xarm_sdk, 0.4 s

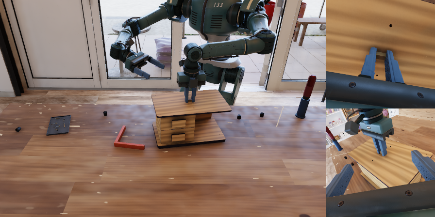R 574 3 275, -8 97 -25, 100 8 0, 110. L 554 171 181, 0 0 -100, -70 71 0, 17. Base. Camera 1436 658 753, -69 -49 -53, -58 82 0
right.set_servo_cartesian([574.1, 2.5, 275.4, 179.8, -75.6, 94.7])
right.set_gripper_position(850)
left.set_servo_cartesian([554.2, 171.5, 181.2, -179.8, -0.1, -135.4])
left.set_gripper_position(134)
base.move(0.0, 0.0, 0.0)

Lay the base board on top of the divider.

right.set_servo_cartesian([573.9, 2.4, 275.6, 179.8, -75.6, 94.8])
left.set_servo_cartesian([553.0, 167.8, 177.7, -179.8, -0.1, -135.4])
left.set_gripper_position(2)
base.move(0.0, -0.2, 0.0)
